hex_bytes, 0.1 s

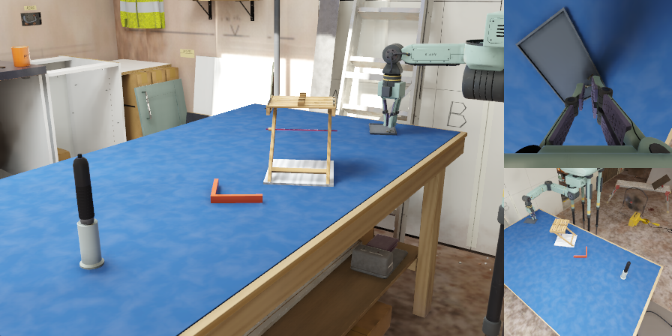R 496 487 1976, 0 100 -1, 77 0 -64, 11. Base. Camera 529, 0 32 95, 100 1 0

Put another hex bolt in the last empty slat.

7F17FF8018017FF98CE79800800800
